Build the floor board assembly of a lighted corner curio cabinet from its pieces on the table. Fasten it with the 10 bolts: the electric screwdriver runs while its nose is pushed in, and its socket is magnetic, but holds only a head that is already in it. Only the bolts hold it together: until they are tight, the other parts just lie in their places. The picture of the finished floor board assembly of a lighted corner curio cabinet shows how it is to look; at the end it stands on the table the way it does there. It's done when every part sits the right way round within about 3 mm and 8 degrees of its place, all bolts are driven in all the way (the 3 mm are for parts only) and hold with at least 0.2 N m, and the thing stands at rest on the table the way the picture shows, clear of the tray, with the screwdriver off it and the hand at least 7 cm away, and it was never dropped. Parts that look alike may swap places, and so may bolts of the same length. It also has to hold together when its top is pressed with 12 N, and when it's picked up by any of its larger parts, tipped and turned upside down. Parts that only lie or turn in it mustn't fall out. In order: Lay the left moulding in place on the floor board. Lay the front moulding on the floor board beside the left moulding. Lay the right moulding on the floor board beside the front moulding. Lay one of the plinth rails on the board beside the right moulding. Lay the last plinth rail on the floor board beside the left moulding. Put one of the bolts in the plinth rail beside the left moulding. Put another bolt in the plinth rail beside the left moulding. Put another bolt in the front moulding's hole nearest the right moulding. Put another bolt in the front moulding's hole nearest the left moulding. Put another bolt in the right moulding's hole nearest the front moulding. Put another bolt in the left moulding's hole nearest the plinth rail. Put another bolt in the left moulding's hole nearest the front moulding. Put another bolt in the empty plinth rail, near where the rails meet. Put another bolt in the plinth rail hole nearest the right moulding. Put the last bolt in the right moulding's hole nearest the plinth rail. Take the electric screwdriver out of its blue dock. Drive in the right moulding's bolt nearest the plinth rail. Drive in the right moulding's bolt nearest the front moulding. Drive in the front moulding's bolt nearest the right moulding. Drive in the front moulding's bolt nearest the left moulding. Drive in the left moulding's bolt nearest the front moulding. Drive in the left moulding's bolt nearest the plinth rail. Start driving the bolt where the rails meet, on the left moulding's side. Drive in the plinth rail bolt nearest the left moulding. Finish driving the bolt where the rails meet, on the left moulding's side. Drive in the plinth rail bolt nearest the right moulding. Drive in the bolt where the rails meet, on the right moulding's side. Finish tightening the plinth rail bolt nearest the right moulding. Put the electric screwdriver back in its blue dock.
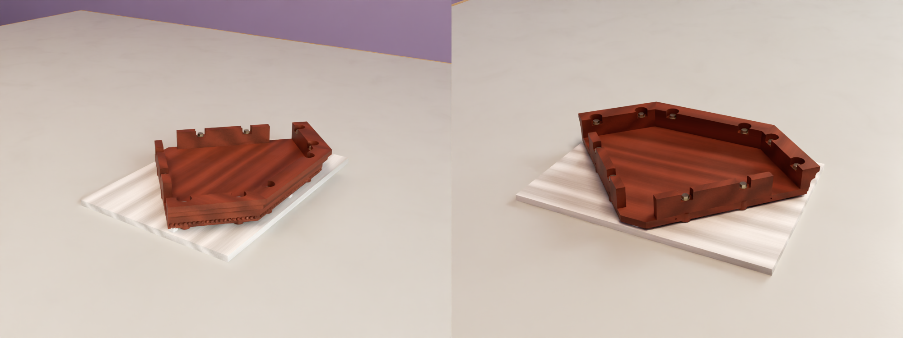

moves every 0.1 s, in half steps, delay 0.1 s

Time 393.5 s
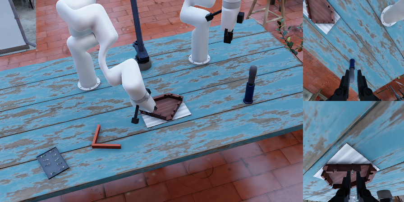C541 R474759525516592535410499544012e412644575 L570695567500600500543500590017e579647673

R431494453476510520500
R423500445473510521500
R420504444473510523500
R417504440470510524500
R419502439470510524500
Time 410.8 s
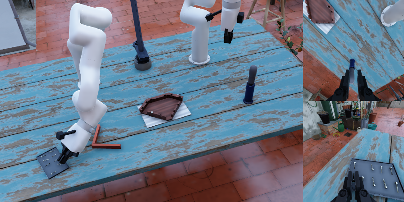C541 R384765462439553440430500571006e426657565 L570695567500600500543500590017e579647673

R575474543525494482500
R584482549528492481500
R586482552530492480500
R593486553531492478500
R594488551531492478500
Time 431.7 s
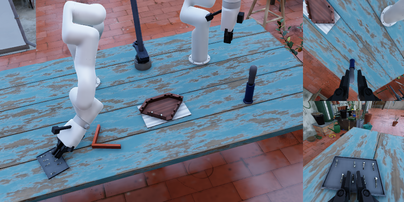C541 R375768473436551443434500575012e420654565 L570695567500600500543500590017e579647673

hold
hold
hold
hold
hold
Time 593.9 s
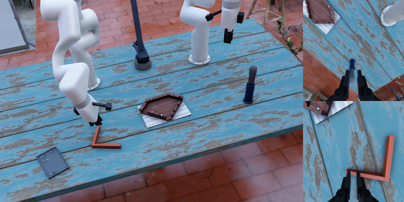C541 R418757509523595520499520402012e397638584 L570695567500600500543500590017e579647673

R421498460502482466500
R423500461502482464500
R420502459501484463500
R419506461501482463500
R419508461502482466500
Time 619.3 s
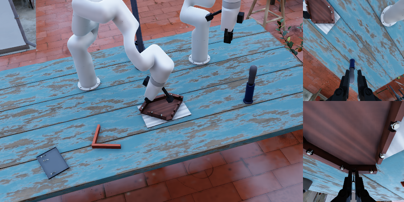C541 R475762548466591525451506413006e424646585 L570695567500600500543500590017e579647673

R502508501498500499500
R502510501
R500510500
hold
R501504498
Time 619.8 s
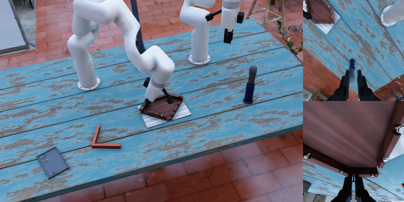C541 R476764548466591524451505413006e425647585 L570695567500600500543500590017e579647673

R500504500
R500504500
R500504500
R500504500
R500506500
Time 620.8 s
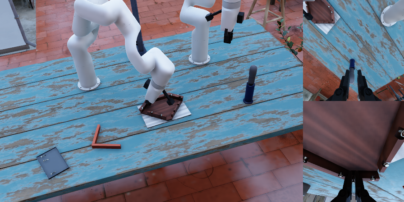C541 R476766548466591524451505413006e426647584 L570695567500600500543500590017e579647673

hold
hold
hold
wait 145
R500500500500500500514
R500500500500500500506
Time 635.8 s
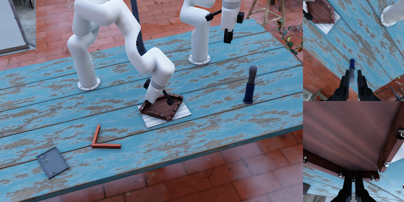C541 R476766548466591524451505413006e426647584 L570695567500600500543500590017e579647673

hold
hold
hold
hold
R501498498
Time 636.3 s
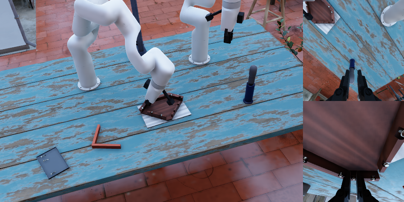C541 R476766548466591524451505413012e426648584 L570695567500600500543500590017e579647673

R503488497
R504476495
R498466490
R487460486499496497500
R467466475499492493500
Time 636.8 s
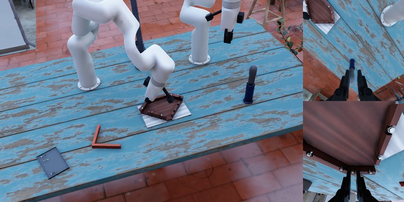C541 R476761547466591524451505413012e424646585 L570695567500600500543500590017e579647673

R448474465500488489500
R428490454500484489500
R422496449499480487500
R416502447500480485500
R413504443500480485500
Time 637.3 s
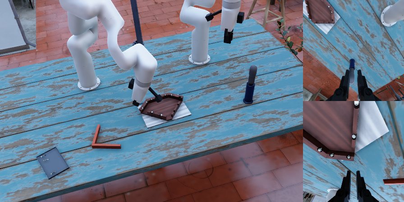C541 R459756536473594519465509407012e413641587 L570695567500600500543500590017e579647673

R414504441498480484500
R414506441497480486500
R414504441497480486500
R415502444498478484500
R420500444498480484500
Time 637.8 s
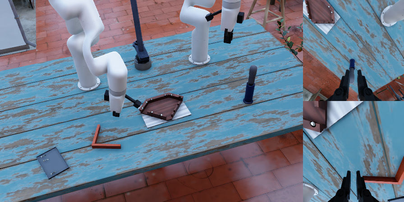C541 R438757522482597514483511402012e402638588 L570695567500600500543500590017e579647673

R415502440498480484500
R416504442500480485500
R413504443499480487500
R414504441497480486500
R418502443498478484500
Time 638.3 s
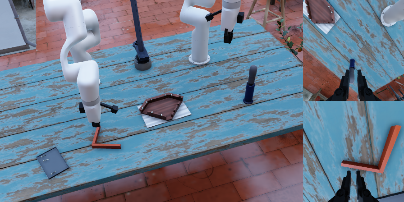C541 R414758506495599511505512401012e398638585 L570695567500600500543500590017e579647673

R415502444498478484500
R415504444498478484500
R414506446500480485500e505518452
R418504443497480486500
R416504442497480486500
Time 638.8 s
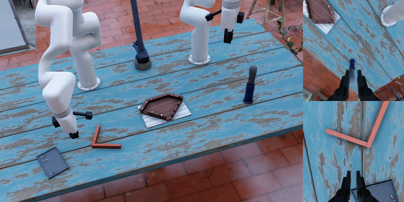C541 R391759491508599511526509404012e398641575 L570695567500600500543500590017e579647673

R413506443500480485500
R411508443500480485500
R416508447498480484500
R425514453497482486500
R438520462498486488500
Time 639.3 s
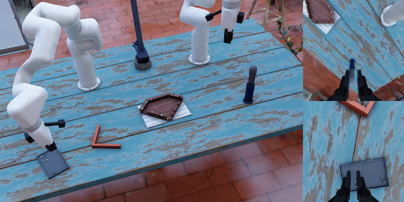C541 R369761476519597512544503410012e393650558 L570695567500600500543500590017e579647673

R462528473499490493500
R478532486
R492528494499498497500e501518483
R498520499
R498508499
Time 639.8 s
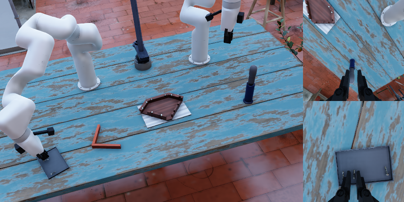C541 R361768472523596513550500413012e388658549 L570695567500600500543500590017e579647673

R502504501
hold
hold
hold
hold
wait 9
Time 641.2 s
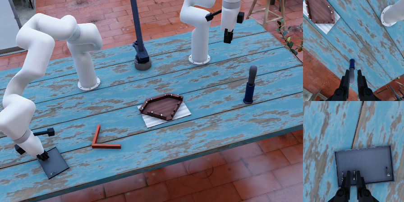C541 R361768472523596513549500413012e388659548 L570695567500600500543500590017e579647673

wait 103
R500502500
R501506498
R501510498
R501510498
R500508500
R500508500
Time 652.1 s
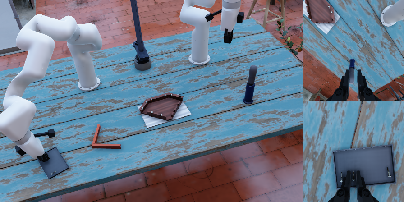C541 R361770471523596513549500413012e388660548 L570695567500600500543500590017e579647673

R500508500
R500508500
hold
R500504500
R500506500
hold
R500500500
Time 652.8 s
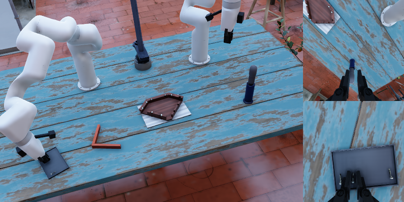C541 R361772471523596513549500413012e388660547 L570695567500600500543500590017e579647673

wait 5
R499500502500500500494
R499500502499500502494
R500500500499500502488
R501500498500500500500
hold
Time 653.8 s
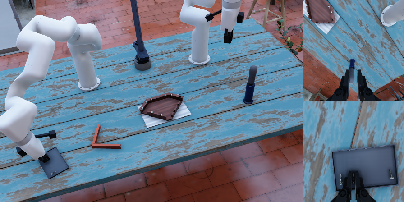C541 R361772471522597512549500413007e388660547 L570695567500600500543500590017e579647673

hold
hold
hold
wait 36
R500496500
R501492503
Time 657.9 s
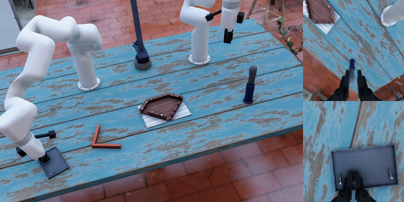C541 R361772471523597513549500413006e388660547 L570695567500600500543500590017e579647673

R504486506500504500500
R509486515500510500500
R515484522500516500500
R520486528500520500500
R522494531500522500500
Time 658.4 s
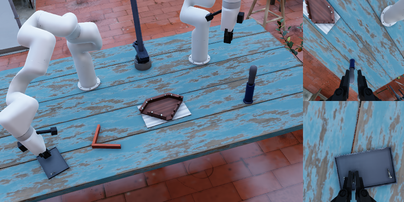C541 R364768475524597510542499409006e389657551 L570695567500600500543500590017e579646673

R520504528500520500500
R513508521502516501500
R508510512502510501500
R503508503
R500508500
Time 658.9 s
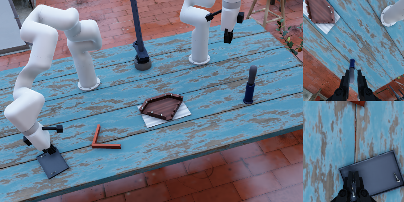C541 R367769480525597507528500404006e391652556 L570695567500600500543500590017e579646673

hold
hold
R500500500498500499500
R500500500
hold
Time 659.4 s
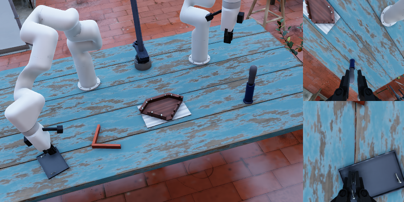C541 R367770480525597507528500404006e391652555 L570695567500600500543500590017e579647673

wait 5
R500502500
hold
R500504500
R500504500
R500506500
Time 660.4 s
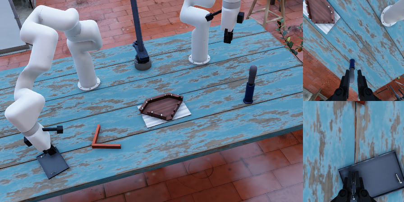C541 R367770480525597507528500404006e391653555 L570695567500600500543500590017e579647673

R500504500
R500506500
R500506500
hold
R500500500
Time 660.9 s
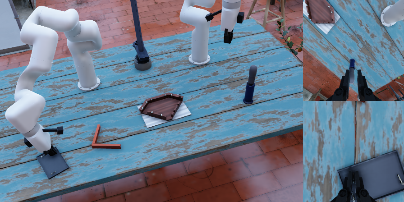C541 R367772480525597507528500404006e391653555 L570695567500600500543500590017e579647673

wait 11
R500500500500500500514
R502500501500500500507
hold
hold
hold
R500498500
R500496500
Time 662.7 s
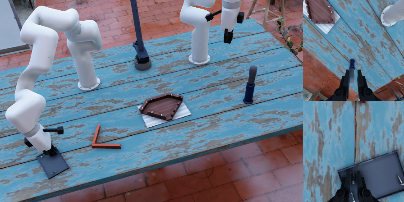C541 R368772480525597507528500404013e391653555 L570695567500600500543500590017e579647673

R500492500501500498500
R499488502502500496500
R498486499502500490500
R497488497505500483500
R494494498509502473500
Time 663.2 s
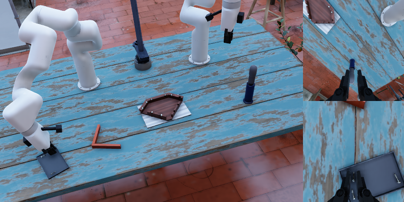C541 R367769480530595508528499404013e390653555 L570695567500600500543500590017e579647673

R496498500510502467500
R496500500510500465500
R496498498510500465500
R496500498510500465500
R492500499511502463500
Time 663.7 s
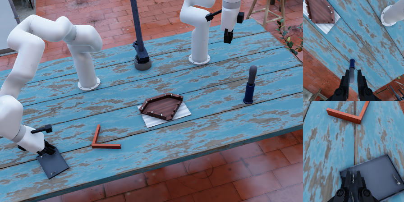C541 R367768480552584515528500404013e380660548 L570695567500600500543500590017e579647673

R494498498511502463500
R494498499510502465500
R494498499508500466500
R495500502509500469500
R496500500507500475500
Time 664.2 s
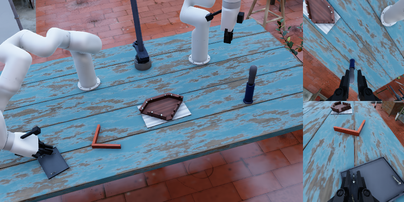C541 R365768479575563521527500404013e367674542 L570695567500600500543500590017e579647673

R496500500504502485500
R499498497501502492500
R501500498502500496500
hold
hold
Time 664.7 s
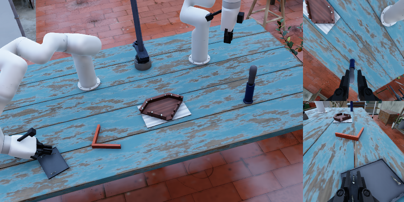C541 R364768479583551523527500404013e361681540 L570695567500600500543500590017e579647673

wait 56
R500502500500502500500
R503506499
R503510499500502500500
R501510498500502500500
R500508500
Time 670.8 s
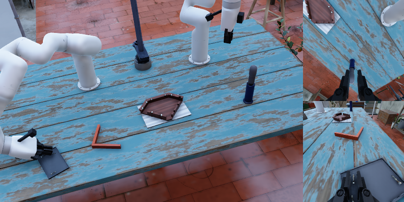C541 R365769479583551522526500403013e361682540 L570695567500600500543500590017e579646673

R498506499
R500506500
R500506500
R500506500
R500506500
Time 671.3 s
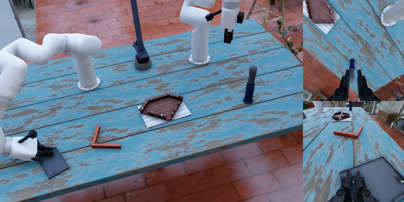C541 R365770479583551522525500403013e361682540 L570695567500600500543500590017e579647673

R500504500
R501506498
R500500500
hold
hold
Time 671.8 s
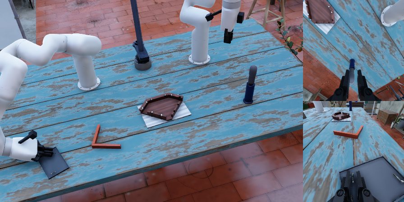C541 R365771479583551522525500403013e360683540 L570695567500600500543500590017e579646673

hold
hold
hold
R500500500500500500487
hold
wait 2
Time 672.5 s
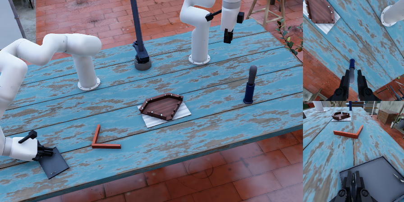C541 R364771479583551522525500403007e361683540 L570695567500600500543500590017e579646673

hold
hold
hold
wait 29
R500496500
R503486499
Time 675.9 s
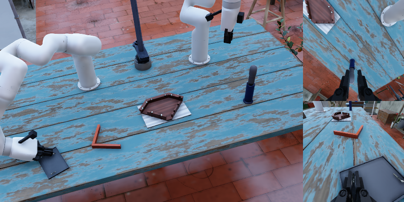C541 R364771479583551522525500403006e361683540 L570695567500600500543500590017e579646673

R503472499
R512462503500502504500
R527460509501504509500
R549462517501506513500
R570472525502508520500
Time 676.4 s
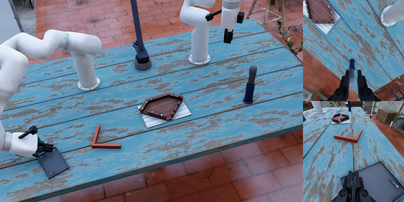C541 R367764480582553520523501403006e364675542 L570695567500600500543500590017e579646673

R587478531502510525500
R598482535503512529500
R596484539504512530500
R595486536504512530500
R597486533503512529500
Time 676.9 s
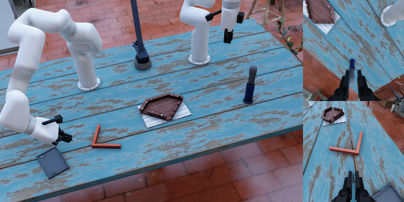C541 R387758486572568515514507401006e382652557 L570695567500600500543500590017e578646673

R598490531503512529500
R595492532503512529500
R600496536503512529500
R596498535502512531500
R596498535504512530500
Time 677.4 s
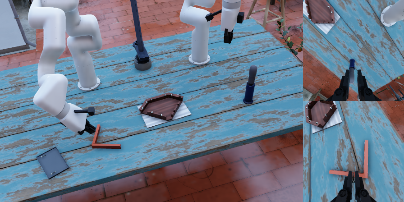C541 R415756496551585510499513401006e392641575 L570695567500600500543500590017e579646673

R598498535503512529500
R595500536503512529500
R599500538503512529500
R595498532503512529500
R595500532503512528500
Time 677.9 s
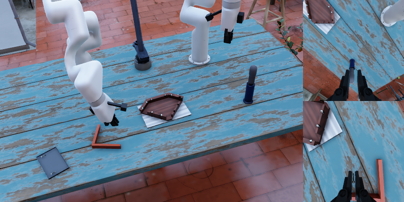C541 R440755505528596509484514402006e398638583 L570695567500600500543500590017e579646673

R596500535503512528500
R592500535503512529500
R594498536503514529500
R599498538504514530500
R596498535503512529500e570530480
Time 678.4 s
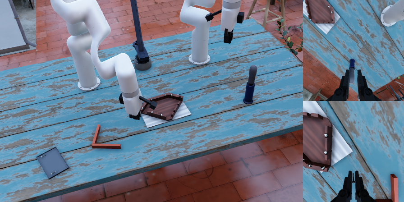C541 R465755514503599510470511405006e407641580 L570695567500600500543500590017e579646673

R594500534503512528500
R600498536503512528500
R599498534503512529500
R598502531504512530500
R589508531503512528500
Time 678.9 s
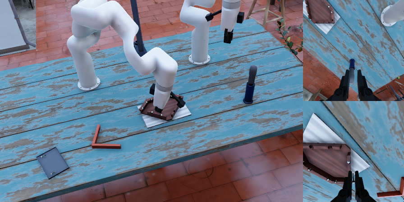C541 R491755522479597514457504410006e427652574 L570695567500600500543500590017e579646673

R573514527503510523500
R554518521503506514500
R531526513502504510500
R515524504
R506520501
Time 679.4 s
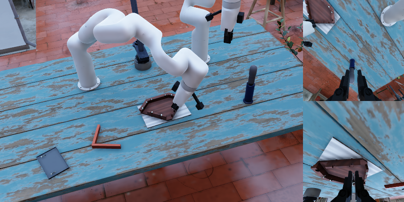C541 R508759529463591519450498413006e444671570 L570695567500600500543500590017e578646673

R502512496
hold
hold
R500500500
hold
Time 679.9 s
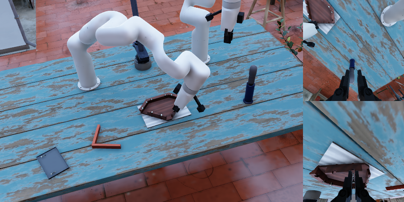C541 R509762529463591519450497413006e445673569 L570695567500600500543500590017e579646673

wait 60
R500502500
R499504502
R499508502497500501500
R500508500
R502506501
R500508500
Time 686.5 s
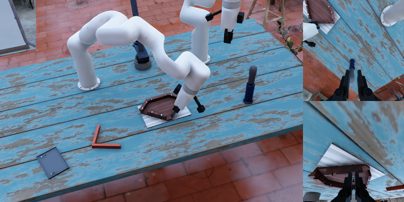C541 R509763529462591518450496413006e445673570 L570695567500600500543500590017e579646673

R499506502
R499504502
R500502500
hold
R500504500
R500506500
